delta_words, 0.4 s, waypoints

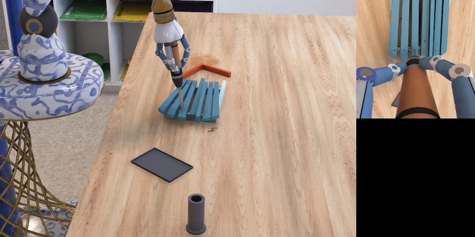R -8 726 1646, 20 98 -2, 75 -16 -64, 29, tips 0 -24 145, 23 1 144, -14 16 144. Base. Camera 903, 0 48 88, 100 0 0

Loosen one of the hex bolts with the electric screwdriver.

R down 1 near 2 cw 1 tipright 1 close 15t502521490i467502483m508469487 B500500500
